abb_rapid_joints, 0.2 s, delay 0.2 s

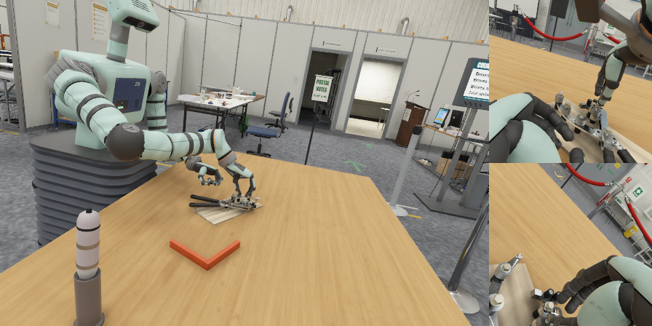R joints 67 39 -63 93 52 -82 95, 603 -85 67, 10 4 -99, 99 2 10, 13, tips 13 27 104, 20 53 105, 6 52 105. L joints 17 3 -40 107 -10 -61 121, 482 -55 54, 44 -74 -50, -86 -51 0, 4, tips 15 -27 90, 15 -52 91, 5 -36 62. Torso joints 206. Base. Camera 739 -945 449, -16 94 -30, 97 21 14
T_ROB_R: MoveAbsJ [67.5,39.1,-63.0,93.1,52.0,-82.1,95.0], vmax, fine, tool0;
T_ROB_R: g_MoveTo 13.3;
T_ROB_R: Set_thumb [13.1,26.6,104.4];
T_ROB_R: Set_index [19.9,52.9,105.3];
T_ROB_R: Set_middle [5.6,52.2,104.8];
T_ROB_L: MoveAbsJ [17.2,3.1,-39.6,107.4,-10.2,-61.1,121.5], vmax, fine, tool0;
T_ROB_L: g_MoveTo 4.2;
T_ROB_L: Set_thumb [15.0,-27.1,90.2];
T_ROB_L: Set_index [14.9,-51.6,91.4];
T_ROB_L: Set_middle [5.3,-36.2,62.4];
Set_torso [206.3];
Set_base [0.0,0.0,0.0];

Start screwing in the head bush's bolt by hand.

T_ROB_R: MoveAbsJ [72.3,47.3,-69.6,86.8,76.2,-45.3,25.6], vmax, fine, tool0;
T_ROB_R: Set_thumb [13.2,26.4,104.4];
T_ROB_R: Set_index [20.0,53.1,105.3];
T_ROB_L: g_MoveTo 4.0;
T_ROB_L: Set_thumb [15.0,-27.0,90.3];
T_ROB_L: Set_index [14.8,-51.6,91.4];
T_ROB_L: Set_middle [5.2,-36.3,61.7];
Set_base [-0.1,-0.1,0.0];
